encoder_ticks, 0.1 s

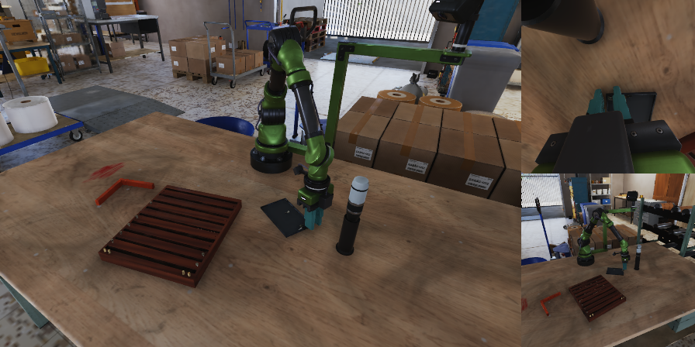R joints -34 30 15 115 -21 39 -23, 267 285 23, 2 5 -100, 93 -37 0, 20. Camera 871 459 586, -72 -42 -54, -51 86 1
1665,2385,2217,3356,1809,2497,1783,20

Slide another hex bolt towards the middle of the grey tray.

1663,2385,2217,3358,1809,2494,1786,17
